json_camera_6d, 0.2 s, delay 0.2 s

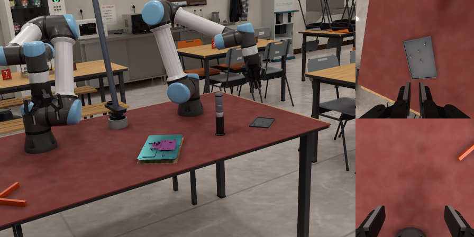R -517 1 1582, 6 95 30, -86 20 -47, 81. L 392 -171 1998, 25 94 22, -75 5 66, 12. Camera 1427, -6 -95 -30
{"right": {"position": [-0.517, 0.001, 1.582], "rotation": [0.506, 0.230, -0.831, -0.861, 0.198, -0.469], "gripper": 0.081}, "left": {"position": [0.392, -0.171, 1.998], "rotation": [-0.610, 0.327, -0.722, -0.753, 0.046, 0.656], "gripper": 0.012}}

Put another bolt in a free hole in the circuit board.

{"right": {"position": [-0.518, 0.001, 1.582], "rotation": [0.506, 0.231, -0.831, -0.861, 0.197, -0.469], "gripper": 0.081}, "left": {"position": [0.419, -0.084, 2.039], "rotation": [-0.476, 0.296, -0.828, -0.870, -0.025, 0.492], "gripper": 0.012}}
